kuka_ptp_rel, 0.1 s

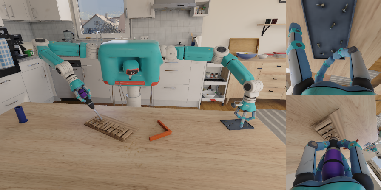R joints 77 85 -87 132 100 -39 -29, 358 -211 153, 9 53 -84, 8 84 54, 29, tips 0 -21 123, 21 0 122, 0 21 122, -21 0 122. L joints 5 91 -33 70 -78 62 -143, 291 717 22, 0 0 -100, -51 -86 0, 0, tips 0 8 108, 91 0 113, 0 -5 107, -91 0 113. Torso joints 416. Base. Camera 1140 234 535, -91 -12 -40, -13 99 -2

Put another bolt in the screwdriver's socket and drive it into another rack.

R: GRIP(13.7)
L: PTP_REL {A1 0.24, A2 -0.64, A3 -0.24, A4 -0.42, A5 -0.48, A6 -0.15, A7 0.09}
L: GRIP(8.4)
